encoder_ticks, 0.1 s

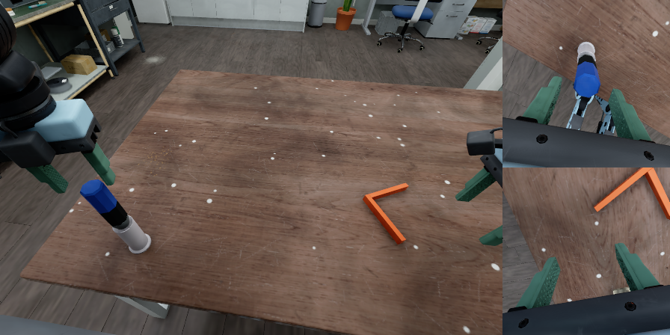R joints 149 66 -115 118 -79 86 -41, 441 -329 944, 0 0 -100, 100 1 0, 70. L joints 126 67 -76 128 -75 104 -97, 386 296 997, 0 0 -100, 35 -94 0, 60. Torso joints 369. Base. Head 8 48. Camera 206 11 1268, 66 9 -74, 14 -99 0
3741,2794,738,3389,1149,3025,1578,70,3479,2812,1187,3503,1189,3230,945,60,369,0,0,2048,2138,2595

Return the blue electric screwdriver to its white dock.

3735,2793,736,3389,1146,3020,1579,70,3497,2802,1197,3489,1212,3251,947,60,372,0,0,2048,2138,2595
